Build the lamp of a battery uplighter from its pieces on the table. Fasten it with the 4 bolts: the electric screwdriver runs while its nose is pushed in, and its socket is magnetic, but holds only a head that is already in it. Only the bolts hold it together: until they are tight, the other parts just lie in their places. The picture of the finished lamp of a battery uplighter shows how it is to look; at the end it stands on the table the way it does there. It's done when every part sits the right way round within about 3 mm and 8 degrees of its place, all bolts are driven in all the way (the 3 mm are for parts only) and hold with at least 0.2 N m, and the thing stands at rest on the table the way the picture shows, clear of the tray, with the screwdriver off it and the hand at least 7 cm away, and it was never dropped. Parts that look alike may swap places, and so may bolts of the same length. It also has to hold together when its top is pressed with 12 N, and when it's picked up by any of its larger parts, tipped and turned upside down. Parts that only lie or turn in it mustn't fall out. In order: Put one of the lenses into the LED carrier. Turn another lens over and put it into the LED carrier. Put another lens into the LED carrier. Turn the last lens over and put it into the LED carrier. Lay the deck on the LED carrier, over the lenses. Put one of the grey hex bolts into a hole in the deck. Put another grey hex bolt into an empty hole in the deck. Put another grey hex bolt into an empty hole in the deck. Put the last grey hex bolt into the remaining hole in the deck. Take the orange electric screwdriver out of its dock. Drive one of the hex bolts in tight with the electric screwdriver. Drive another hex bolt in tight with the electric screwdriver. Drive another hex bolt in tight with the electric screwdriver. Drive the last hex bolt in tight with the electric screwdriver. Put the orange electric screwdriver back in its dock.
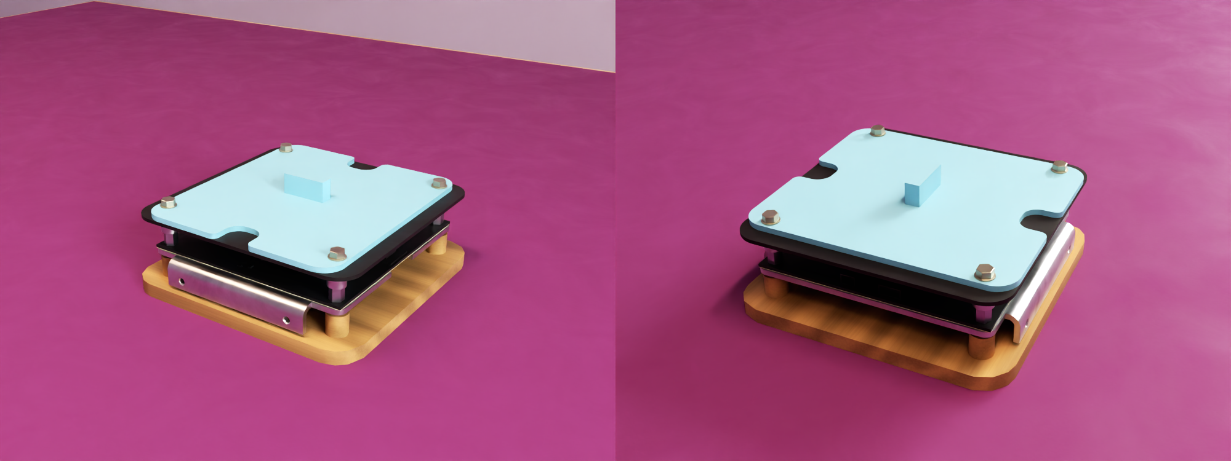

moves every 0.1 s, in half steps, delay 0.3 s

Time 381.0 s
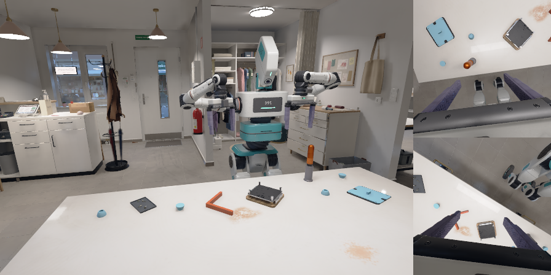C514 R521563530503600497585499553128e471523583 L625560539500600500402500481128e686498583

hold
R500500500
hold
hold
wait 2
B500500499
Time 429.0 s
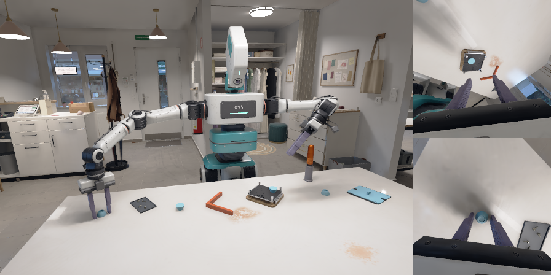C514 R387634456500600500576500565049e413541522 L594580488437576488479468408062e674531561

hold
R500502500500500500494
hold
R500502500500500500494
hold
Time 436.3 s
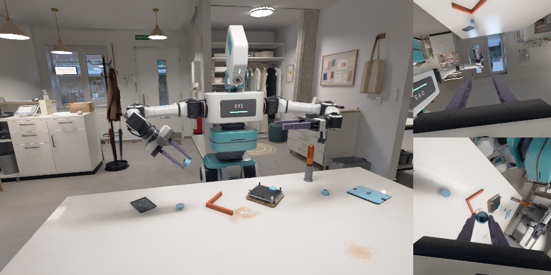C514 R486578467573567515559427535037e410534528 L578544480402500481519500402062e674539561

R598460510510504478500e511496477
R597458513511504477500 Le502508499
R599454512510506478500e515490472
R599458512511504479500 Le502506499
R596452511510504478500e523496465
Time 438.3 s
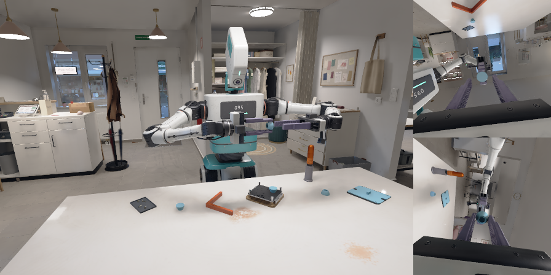C514 R571543477598499519500400498037e438558499 L578544480402500481519500402062e674539561

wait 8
L500500500500500500494
L490500499
L474500495
L464498494500500500494
L462498493500500500494
L465498493500500500495
L471500495
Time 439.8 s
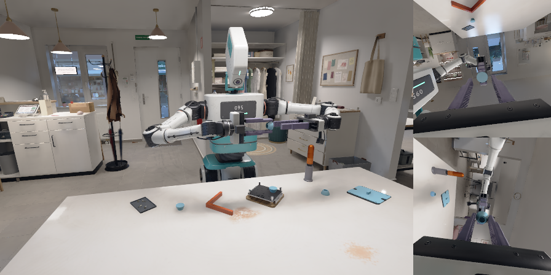C514 R571543477598499519500400499037e438558499 L574544479402500482518500402053e673540558

L480500498
hold
L500500500
L502500499500500500494
hold
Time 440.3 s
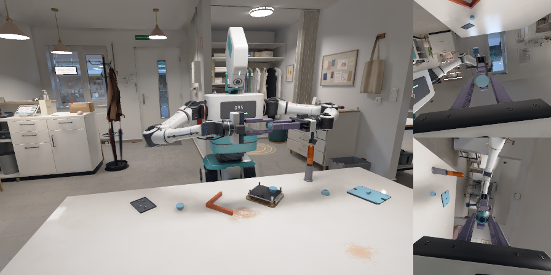C514 R571543477598499519500400498037e438558499 L567543478402500482518500402048e672540554

L500500500500500500494
hold
L500500500500500500494
hold
L500500500500500500494
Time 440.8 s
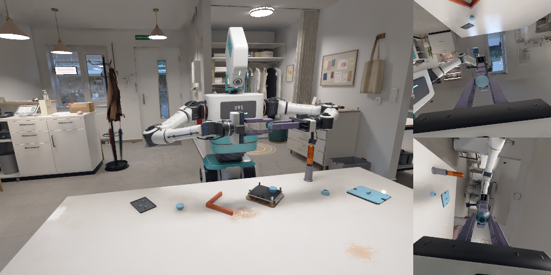C514 R571543477598499519500400499037e438558499 L567543478402500482518500402037e672540555

hold
hold
hold
hold
hold
hold
R500500500500500500521
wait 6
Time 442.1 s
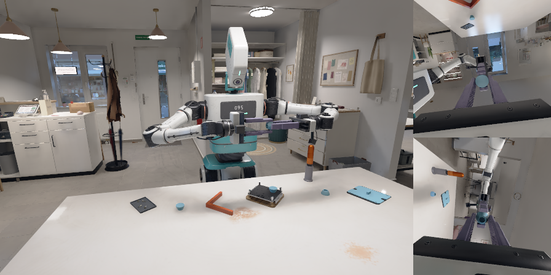C514 R571543477598499519500400498058e438558499 L567543478402500482518500402037e672540555

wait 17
R492500498e498508504 L506500501
R478500495e491514512 L517500504499500498500
R455500492499500503500e480518524 L526500505
R433502490499500506500 L532500506501500497500
R419516487500500512500 L523514507503500489500
R414534487497500521500 L509536506504500476500
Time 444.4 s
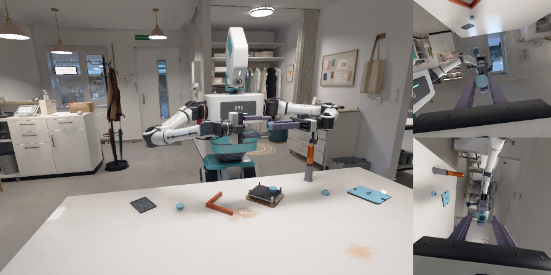C514 R567543477598500519500400499058e436560502 L569543478402500481519500402037e672540557

R416550486495498529504 L493554507505502466500
R418562490494498536500 L484562505506500461500
R422570492495500541500 L482566504507500458500
R426570494494500544500 L484566505506500456500
R428572493494500544500 L487566506506500456500e487454471
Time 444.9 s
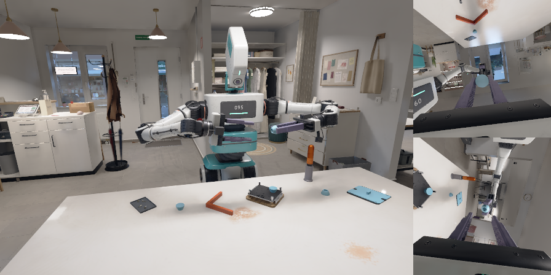C514 R545552473596519519519402502058e424554511 L572552480404520482518500402037e673535557

R427572489493500542500 L488568507506500456500
R424570488495500541500 L488568507507502458500
R423570489495502541500 L489568505507502458500e466448453
R421570490493502542503 L489566505506500456500
R420570496494500544500 L489564505506500456500
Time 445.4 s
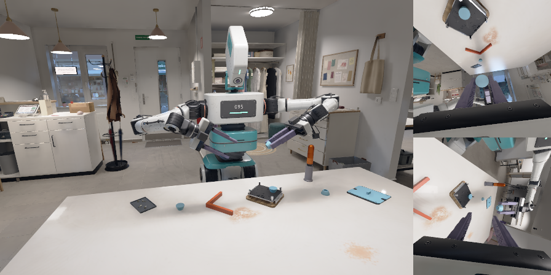C514 R524572471582555516555417507062e418546515 L568571482419557485517498402037e669524549

R420568496493500542500 L490562506507500458500
R419572494493502542500 L490564506507502458500
R416568493493502542496 L489562509507502458500
R415564492493500542500 L491558508506500456500
R415564489493502542500 L491558508507500458500
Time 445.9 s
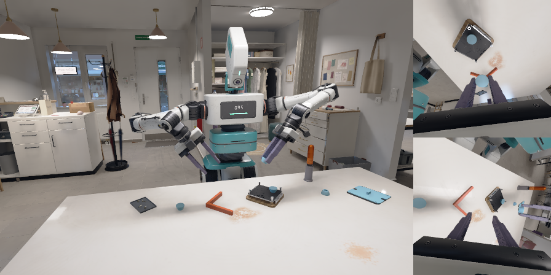C514 R502591469555583511583445510065e416544518 L565589483448585491516499401037e654510533

R417566488493502542507e500496500 L488564507507502458500e389476442
R424564491492500540500 L486570508507502462500
R433562495493500535500 L486570508504502469500
R451554497495502526500 L487564510503500479500
R469542496496502517500 L489550509502500487500
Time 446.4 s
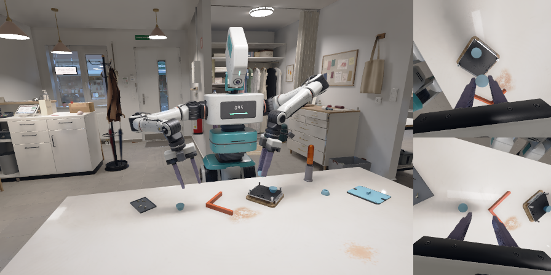C514 R479609466519598504598481511061e415544519 L562606486485599498514500401037e627502517

R485526498496500509500 L493530504
R494512499 L497512502499500498500
hold
hold
hold
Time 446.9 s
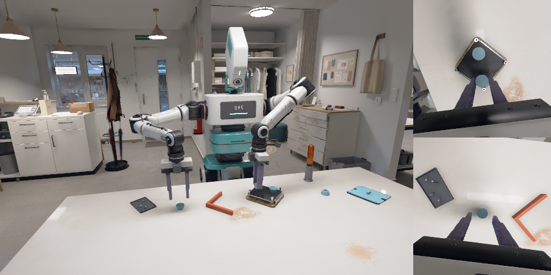C514 R469621465501600500599499511062e416546518 L560619487500600500513500401037e615507511

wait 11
L500506500
L500516500
L500522500
L499520498
L499516498
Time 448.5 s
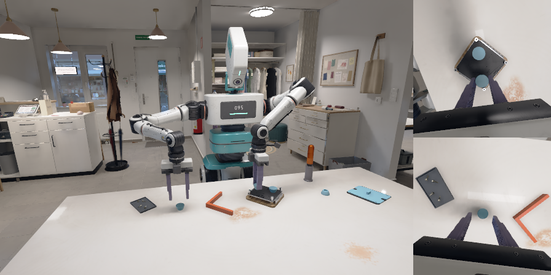C514 R469621465501600500599499511062e416546518 L560620488500600500513500401037e614508511

L500512500
L502508499
L502506499
hold
R500500500501500502500 L502508499
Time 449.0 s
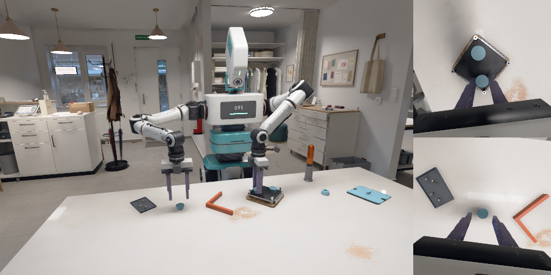C514 R469621465501600500599499511062e416546518 L559625487500600500513500401037e613510510

hold
hold
hold
hold
hold
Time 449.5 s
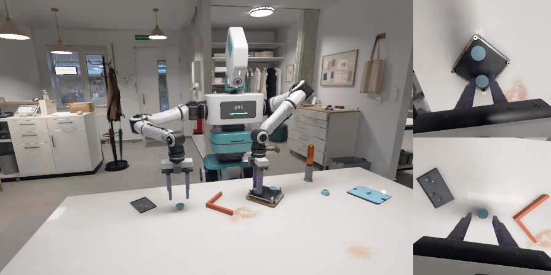C514 R469621465500600500599500511062e416546518 L559625487500600500513500401037e613510510

hold
hold
hold
hold
hold
hold
hold
hold
L502504499
L502502499
L502500499
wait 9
L500502500500500500514
L500502500500500500511e493496500
hold
hold
hold
hold
hold
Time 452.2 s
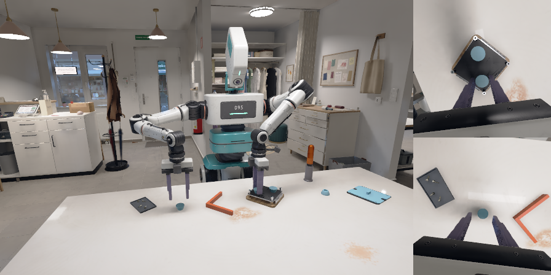C514 R469621465500600500599500511062e416546518 L560625487500600500513500401051e613509510

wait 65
R500502500500500500494 L500498500
R501512502 L500486500
R500526504 L500470500500502500500
R499534503 L506448501
R501536502500500500494 L517432501500504500505
R503534501 L544444503502508499500
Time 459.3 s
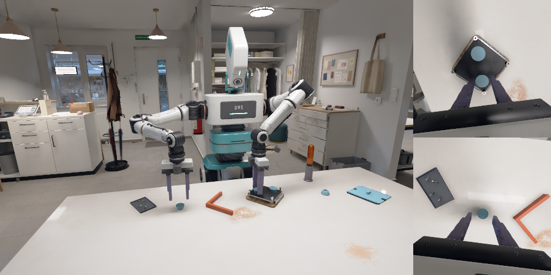C514 R469623465500600501599500511062e416547518 L560623487500600500513500401048e614508511

R500530500500500500494 L575468503502512499504
R499518498 L592490504500514500500
R500506500499500498494 L594502507500516500500e587514533
L591506510502516499500e590530536
R500500500500500500494 L592506511502514499504e590538543
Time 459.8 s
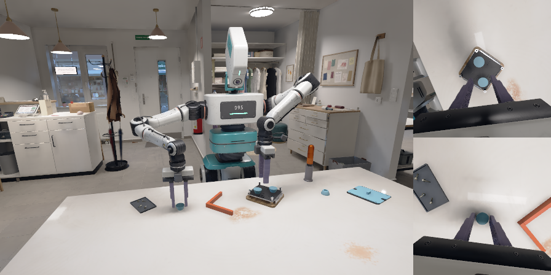C514 R469632465500600501599500511044e417549518 L572610488500600500506500400052e629501519

L595504509502514499500e591546552
R500500500500500500494 L598502505500514500506
L596504504500514500500e572540559
R500500500 L596506504501514497500
L599510507501514497500
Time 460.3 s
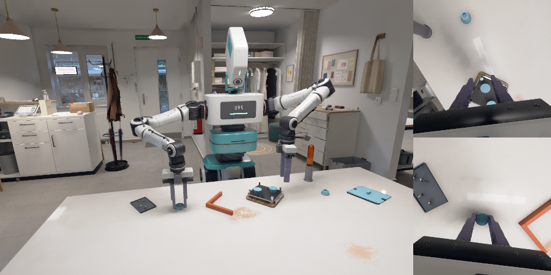C514 R469632465501600501599499511037e417549518 L598611490499600500491500400058e654511532

L597510508499514498503e549538564
L597510508500514500500
L597510508502514499500
L589516506501512497500
L576526505501510497500
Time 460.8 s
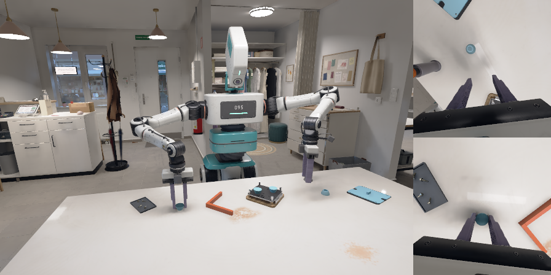C514 R470632465501600501599499511037e417549518 L624613492499600500478500403061e668521550

L553532505499508498500e512530523
L531530504500504500504
L514518503
L504506500499500498500
L500500500
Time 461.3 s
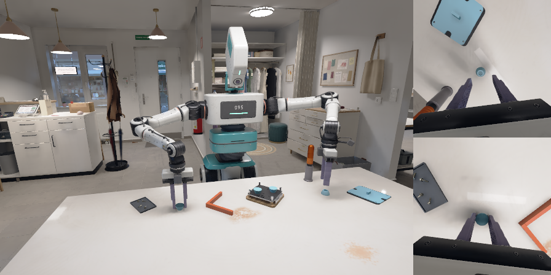C514 R470632465501600501599499511037e417549518 L644620494500600500468500405061e673527558

L500500500500500500497
L500500500
hold
hold
hold
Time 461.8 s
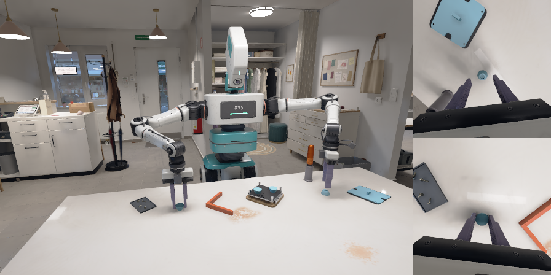C514 R470632465501600501599499511037e417549518 L645621494500600500468500405065e673528558

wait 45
R500496500
R500480500
R502460499
R507438500
R517426501
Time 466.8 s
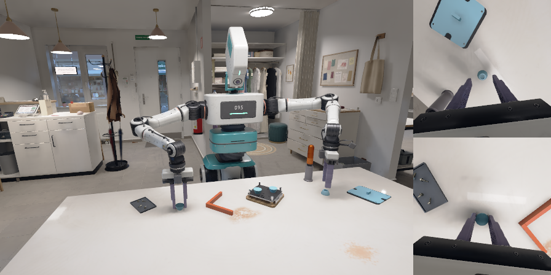C514 R470631465501600501599499511037e417549518 L645621494500600500468500405062e673528558

R544434506
R573452511
R591474514e540506447
R597488515
R597492513
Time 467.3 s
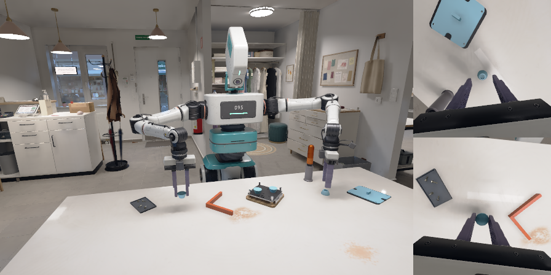C514 R476615466501600500599499511037e419546514 L645621494500600500468500405062e673528558

R596490511
R598492510
R601494510
R603496511
R601496510
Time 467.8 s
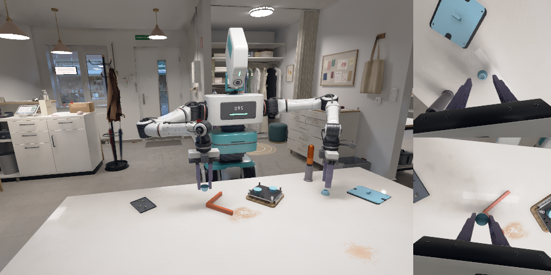C514 R503611470500600501599500511037e436550498 L645621494500600500468500405062e673528559

R599498512
R596498514e585500471
R593498510
R592494509
R595494509
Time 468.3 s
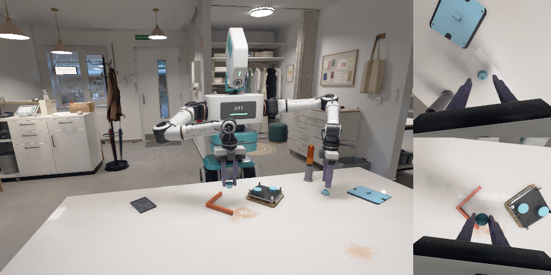C514 R530610473500600501599500511037e460552487 L645621494500600500468500405062e673528558

R598496510
R595500512
R587508512
R571528508e564502508
R552544503
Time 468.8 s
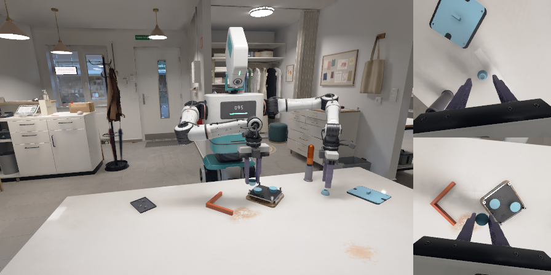C514 R556609476500600501599500511037e485552484 L645621494500600500468500405062e673528558

R529544501
R514534500
R504518500
hold
hold
